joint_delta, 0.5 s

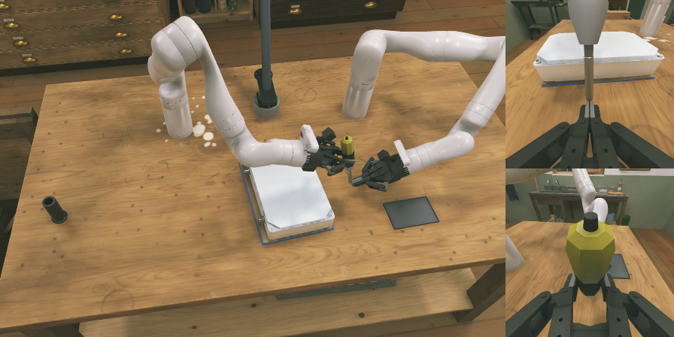R joints 13 47 -20 109 -96 48 -24, 423 155 194, -7 93 -36, 100 9 2, 32. L joints -58 74 -49 113 -14 38 128, 421 228 58, 0 -89 -45, -100 0 0, 0. Camera 1148 -214 1131, -61 8 -79, 14 99 0

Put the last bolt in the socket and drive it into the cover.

R495488497503506506489468 L492494499497501513499501
